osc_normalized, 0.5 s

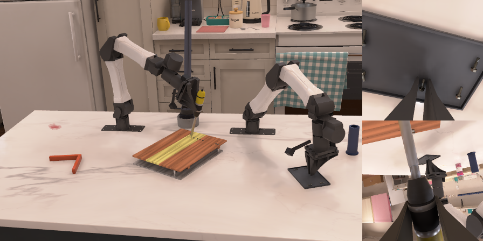R 243 89 939, 39 79 -47, -90 44 0, 32. L 444 532 776, -4 8 -100, -90 -43 0, 11. Camera 2036 417 1634, -90 -20 -38, -19 98 -6

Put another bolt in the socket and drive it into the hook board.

[0.001, 0.009, -0.006, -0.010, 0.000, -0.003, 0.27, -0.006, -0.008, 0.024, -0.007, 0.009, -0.001, 0.70]
